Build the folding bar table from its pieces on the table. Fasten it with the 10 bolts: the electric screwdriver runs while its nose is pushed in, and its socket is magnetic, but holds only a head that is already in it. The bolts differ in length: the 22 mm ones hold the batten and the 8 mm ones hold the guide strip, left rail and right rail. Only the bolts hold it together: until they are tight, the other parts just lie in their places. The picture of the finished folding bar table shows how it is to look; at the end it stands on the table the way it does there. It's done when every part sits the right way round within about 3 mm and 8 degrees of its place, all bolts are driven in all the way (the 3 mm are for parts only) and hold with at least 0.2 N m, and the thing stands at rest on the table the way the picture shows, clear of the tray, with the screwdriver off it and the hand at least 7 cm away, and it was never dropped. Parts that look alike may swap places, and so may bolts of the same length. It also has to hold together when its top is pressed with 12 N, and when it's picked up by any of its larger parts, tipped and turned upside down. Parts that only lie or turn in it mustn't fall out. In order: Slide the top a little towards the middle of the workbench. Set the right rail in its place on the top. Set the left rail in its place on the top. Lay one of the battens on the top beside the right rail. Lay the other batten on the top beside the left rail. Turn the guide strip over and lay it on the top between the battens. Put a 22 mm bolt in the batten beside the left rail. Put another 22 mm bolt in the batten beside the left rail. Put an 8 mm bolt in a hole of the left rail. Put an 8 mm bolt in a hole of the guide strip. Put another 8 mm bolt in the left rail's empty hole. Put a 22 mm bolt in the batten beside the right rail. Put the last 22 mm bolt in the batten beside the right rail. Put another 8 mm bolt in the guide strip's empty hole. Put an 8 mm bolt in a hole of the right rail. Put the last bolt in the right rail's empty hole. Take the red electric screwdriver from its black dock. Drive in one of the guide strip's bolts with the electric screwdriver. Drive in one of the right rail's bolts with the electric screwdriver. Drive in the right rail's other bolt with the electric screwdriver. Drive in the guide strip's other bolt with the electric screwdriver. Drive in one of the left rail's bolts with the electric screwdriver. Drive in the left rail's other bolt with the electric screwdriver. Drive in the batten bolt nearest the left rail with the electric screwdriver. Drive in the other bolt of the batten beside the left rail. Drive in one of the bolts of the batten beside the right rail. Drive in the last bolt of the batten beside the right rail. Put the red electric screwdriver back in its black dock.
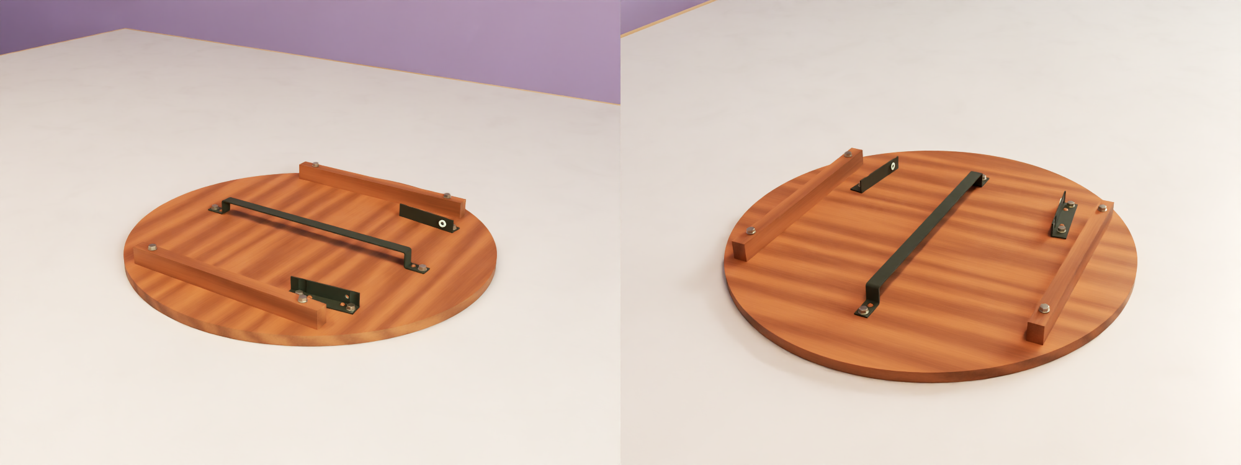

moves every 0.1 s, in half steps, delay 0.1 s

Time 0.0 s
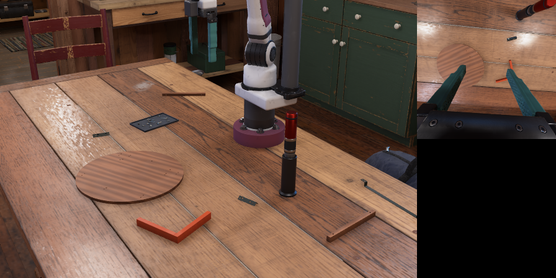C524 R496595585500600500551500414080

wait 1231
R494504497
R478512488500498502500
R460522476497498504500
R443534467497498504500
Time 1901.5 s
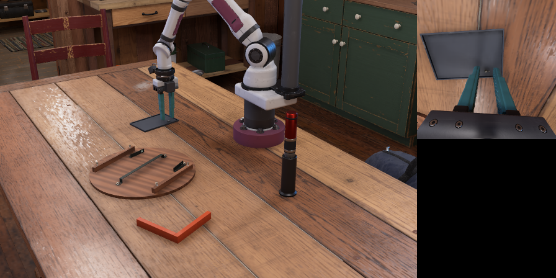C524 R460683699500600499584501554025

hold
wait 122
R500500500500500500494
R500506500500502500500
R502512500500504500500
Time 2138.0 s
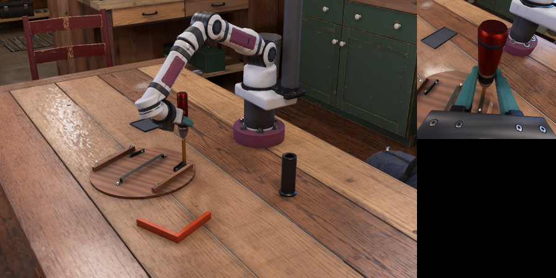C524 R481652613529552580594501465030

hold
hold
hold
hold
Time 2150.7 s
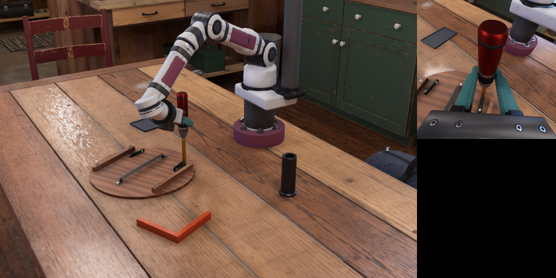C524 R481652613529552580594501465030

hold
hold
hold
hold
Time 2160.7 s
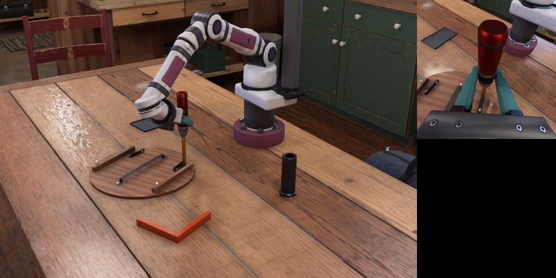C524 R481651613529552581594502465030

R514500492504500511500
R520502489507500516500
R525502488509500520500
R527504487511502520500
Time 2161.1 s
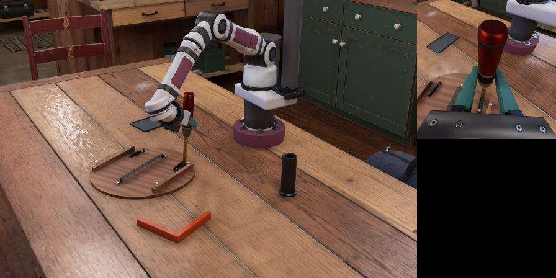C524 R485651611522550584593514467030

R529504485510502522500
R529506485510502522500
R527508485511502520500
R523508486509502516500
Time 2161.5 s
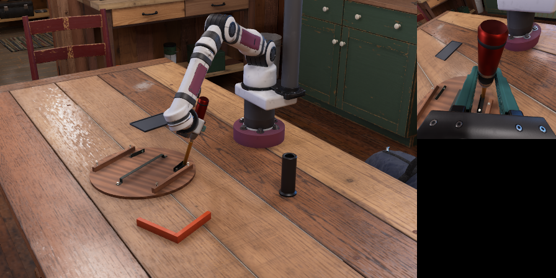C524 R491653608514546588589534469030

R518506491506502513500
R513502494503502509500
R509498496503502505500
R504484499
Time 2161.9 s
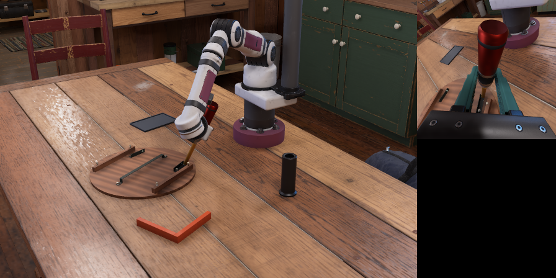C524 R494654606510542590585544470030

R498470500500498500500
R488464500497494493500
R478466500495490485500
R470476499494486479500
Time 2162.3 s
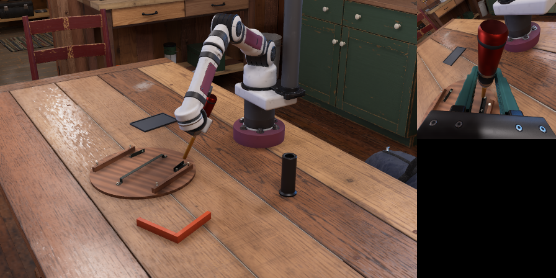C524 R493648606509543590587541471030

R464486497492484476500
R462492499492484474500
R462494499492484474500
R462496499490482476500
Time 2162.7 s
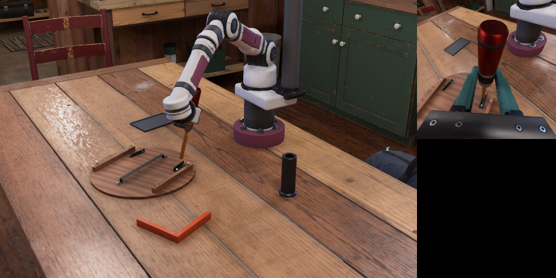C524 R485645606508547588596521480030

R460496499490484476500
R464496499492486478500
R472498499495488485500
R484498499497492491500
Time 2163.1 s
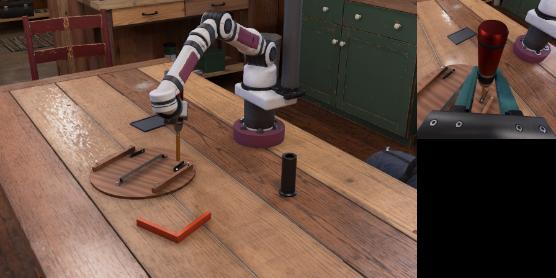C524 R476644606507552585599503490030

hold
hold
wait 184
R500500500
R499508496500494500500
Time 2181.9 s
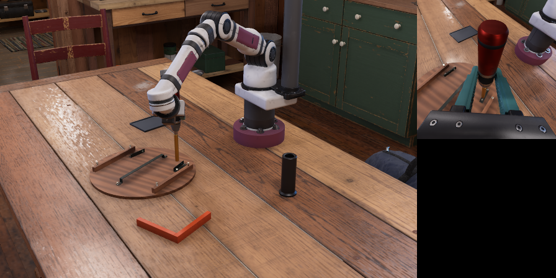C524 R475644606506553585600500492030

R497516491500490500500
R499516494500492500500
R501512496
R500508498
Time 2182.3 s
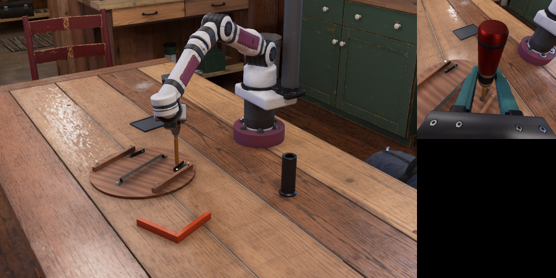C524 R475647604502552585600500497030

hold
hold
R500498500
hold
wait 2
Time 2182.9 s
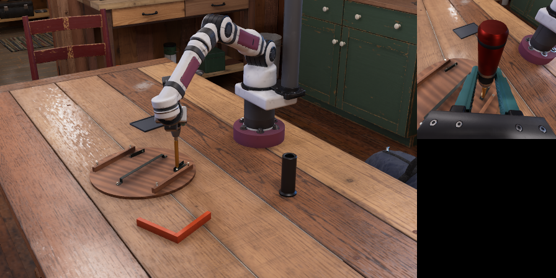C524 R475648604502553585600500497030

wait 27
R500500500
R500502498
R500504498
R500506500
R500504500
R500502500
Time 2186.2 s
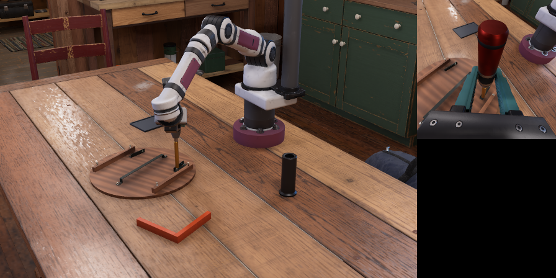C524 R475649604502553585600500497030

hold
R500500500
R500502500
hold
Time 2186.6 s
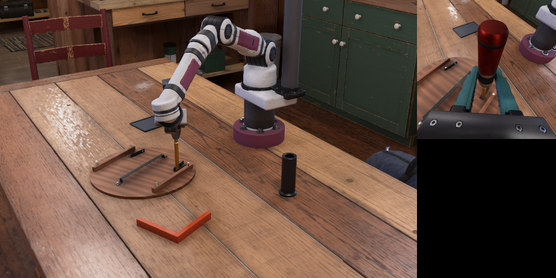C524 R475650604502553585600500497030

hold
hold
hold
hold
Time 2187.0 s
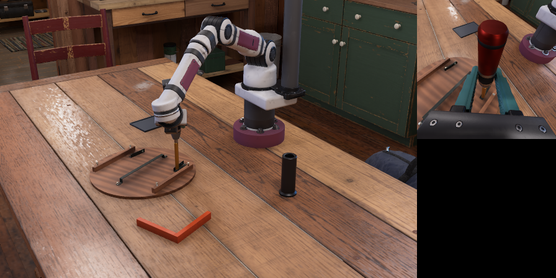C524 R475650604502553585600501497030

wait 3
R500502500
hold
R500504500
R500506500
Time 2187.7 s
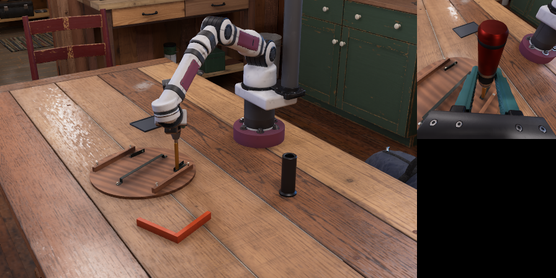C524 R475650604502552585600501497030

R500508500
R500508500
R500508500
hold
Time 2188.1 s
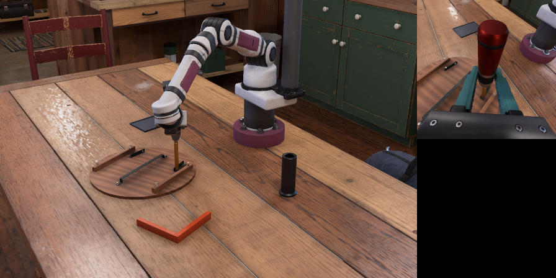C524 R475651604502552585600501497030

hold
R500504500
hold
hold
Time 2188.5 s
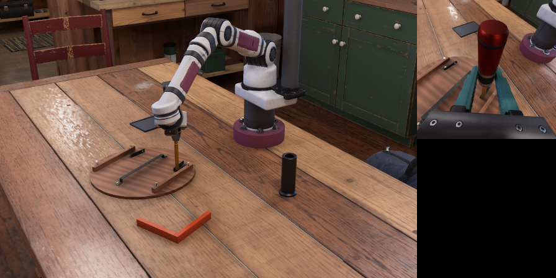C524 R475651604502552585600501497030

hold
hold
hold
hold
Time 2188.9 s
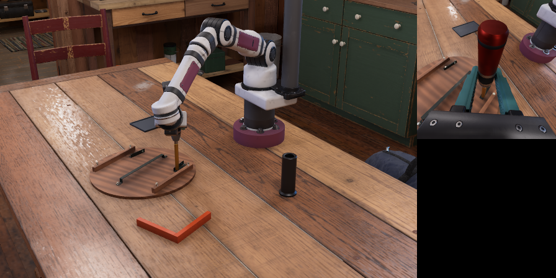C524 R475651604502552585600501497030

hold
hold
hold
hold
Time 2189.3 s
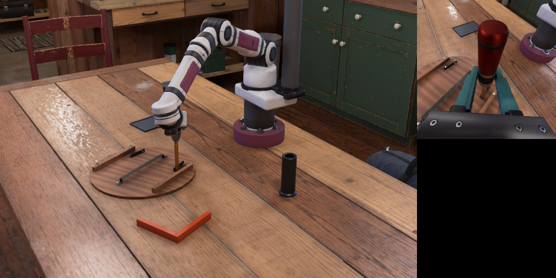C524 R475651604502552585600501497030

hold
hold
hold
hold
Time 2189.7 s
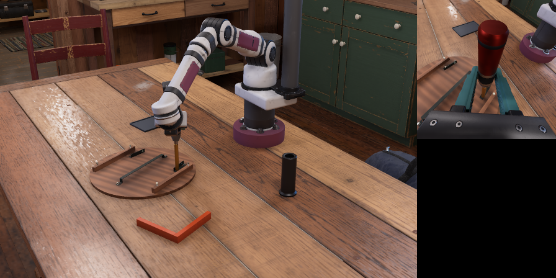C524 R475651604502552585600501497030

hold
hold
hold
hold
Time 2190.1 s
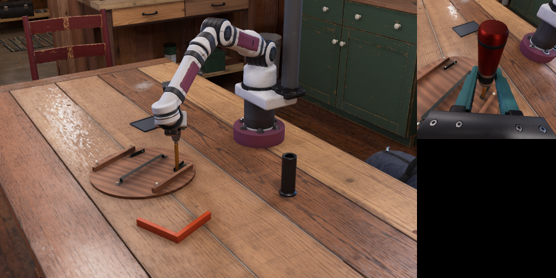C524 R475651604502552585600501497030

hold
hold
hold
hold
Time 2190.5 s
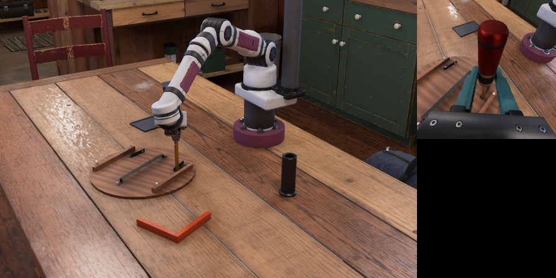C524 R475651604502552585600501497030

hold
hold
hold
hold
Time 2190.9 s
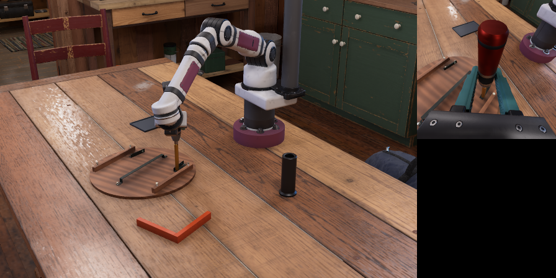C524 R475651604502552585600501497030

hold
hold
hold
hold
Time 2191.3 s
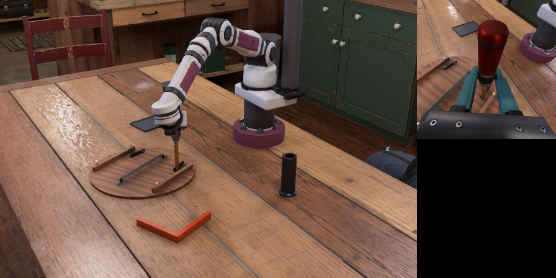C524 R475651604502552585600501497030

hold
hold
hold
hold
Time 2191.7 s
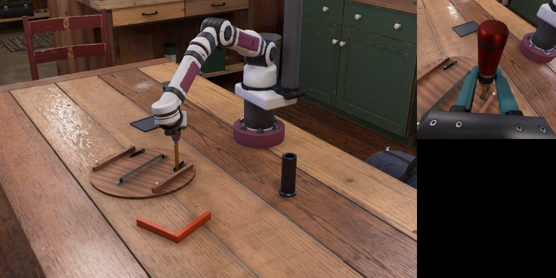C524 R475651604502552585600501497030

hold
hold
hold
hold
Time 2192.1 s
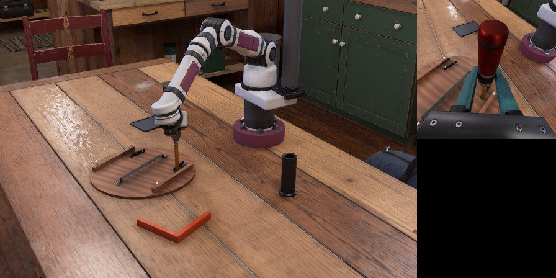C524 R475651604502552585600501497030

hold
hold
hold
hold
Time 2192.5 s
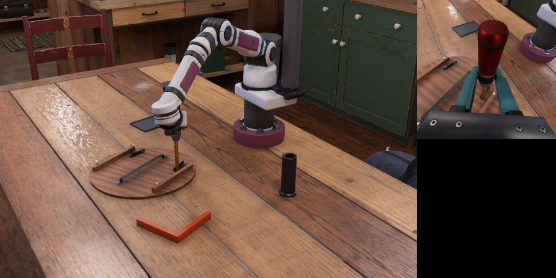C524 R475651604502552585600501497030

hold
R500504500
hold
hold
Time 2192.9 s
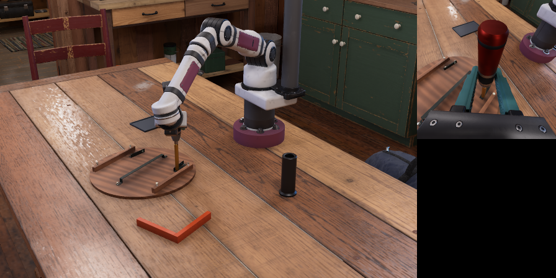C524 R475651604502552585600501497030

R500504500
hold
hold
R500504500
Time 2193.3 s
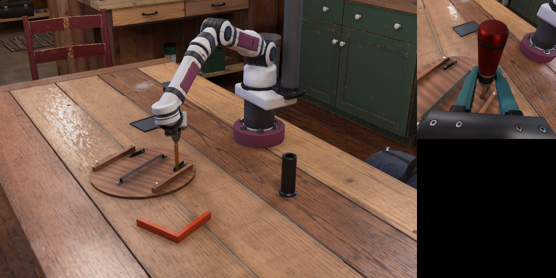C524 R475651604502552585600501497030

hold
hold
R498504500
hold
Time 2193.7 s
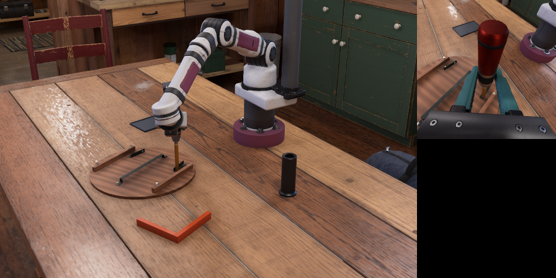C524 R475651604502552585600501497030

R500504500
hold
hold
hold
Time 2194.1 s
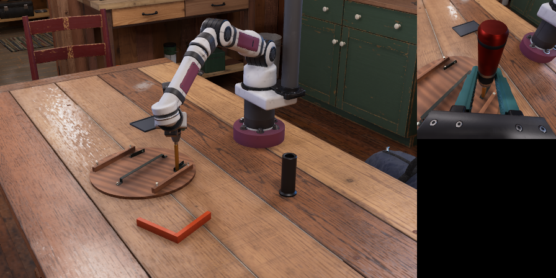C524 R475652604502552585600500497030

R500504500500500502500
hold
hold
hold
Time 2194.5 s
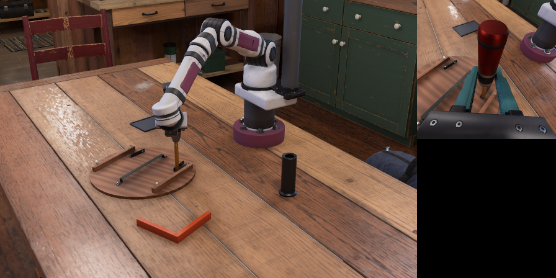C524 R475652604501552585600501498030

hold
hold
hold
hold
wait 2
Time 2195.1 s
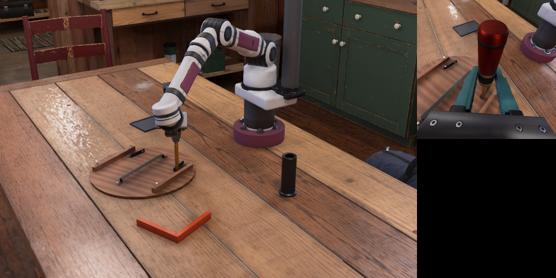C524 R475652604502552585600501498030

hold
hold
hold
hold
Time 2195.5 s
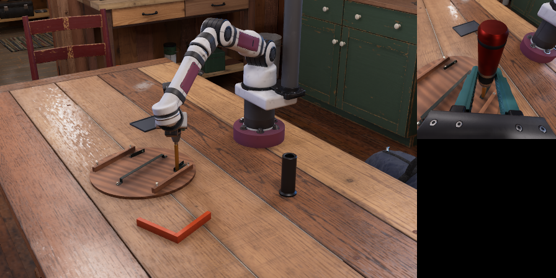C524 R475652604502552585600501498030

hold
hold
hold
hold
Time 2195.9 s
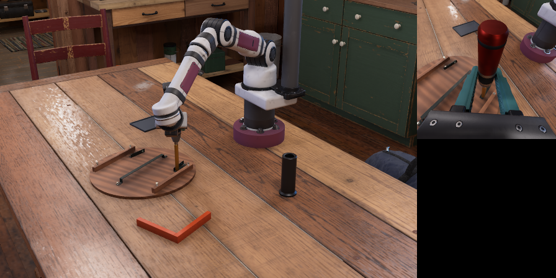C524 R475652604502552585600501498030

hold
hold
hold
hold
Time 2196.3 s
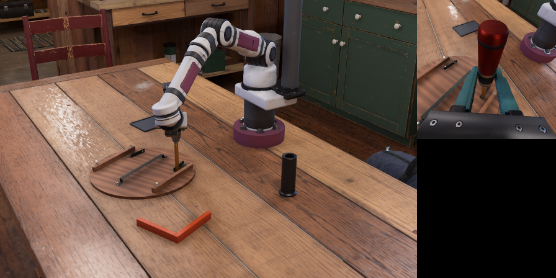C524 R475652604502552585600501498030

hold
hold
hold
hold
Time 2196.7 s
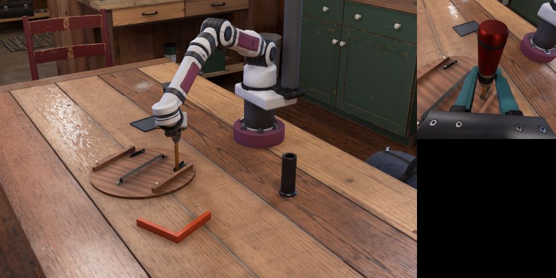C524 R475652604502552585600501498030

hold
hold
hold
hold
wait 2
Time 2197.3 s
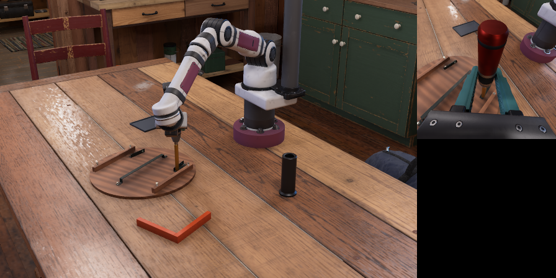C524 R475652604502552585600501498030

hold
hold
hold
hold
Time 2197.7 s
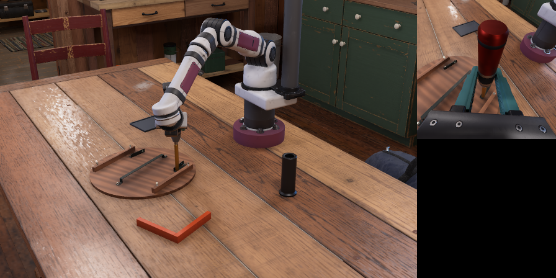C524 R475652604502552585600501498030

hold
hold
hold
hold
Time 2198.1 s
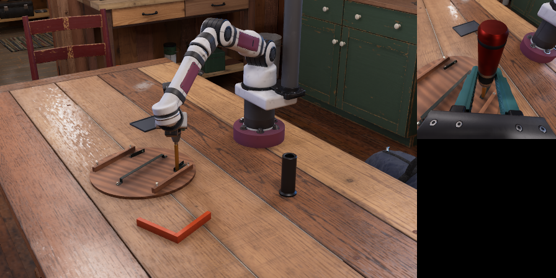C524 R475652604502552585600501498030

hold
hold
hold
hold
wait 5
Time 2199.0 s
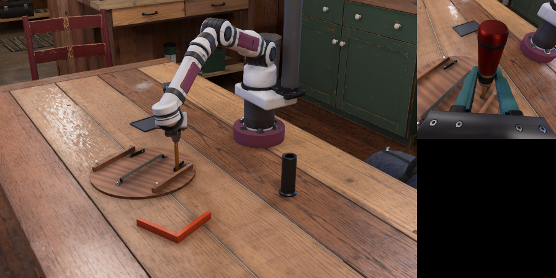C524 R475652604502552585600501498030

hold
hold
hold
hold
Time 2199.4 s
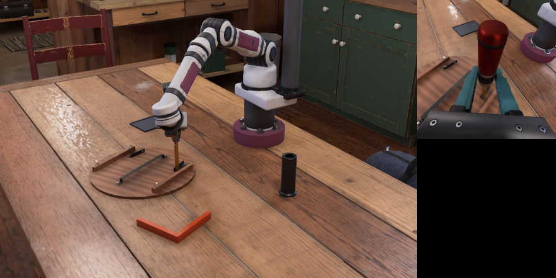C524 R475652604502552585600501498030

hold
hold
hold
hold
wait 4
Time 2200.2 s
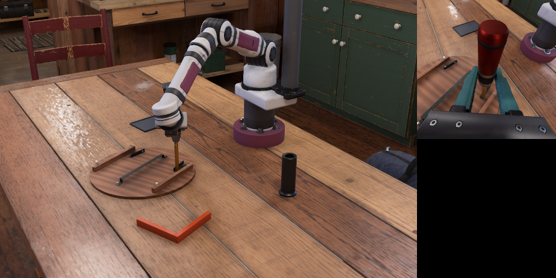C524 R475652604502552585600501498030

hold
hold
hold
hold
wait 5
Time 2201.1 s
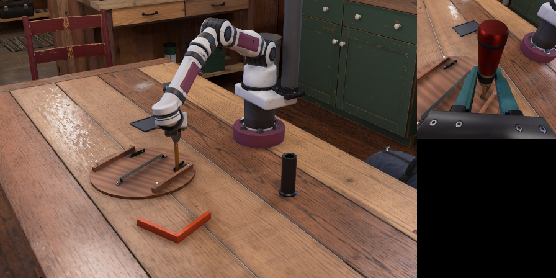C524 R475652604502552585600501498030

hold
hold
hold
hold
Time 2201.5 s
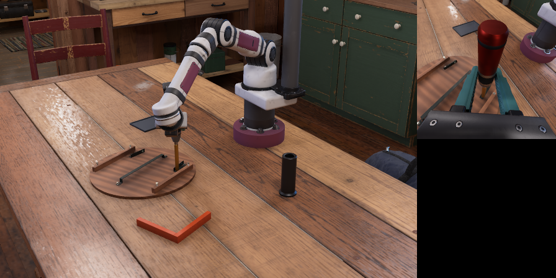C524 R475652604502552585600501498030

hold
hold
hold
hold
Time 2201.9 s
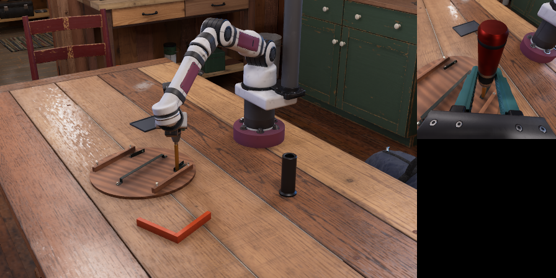C524 R475652604502552585600501498030

hold
hold
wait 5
R500502500
R500498498
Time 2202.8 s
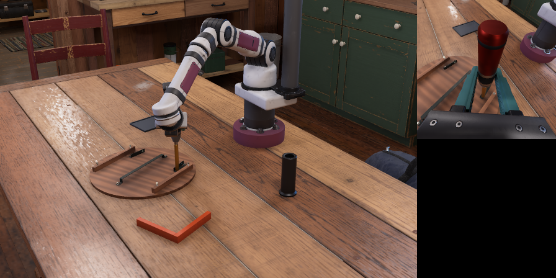C524 R475652604502552585600501498030

R502496498502500502500
R509498496503500507500
R515500495504500513500
R522500492505500519500
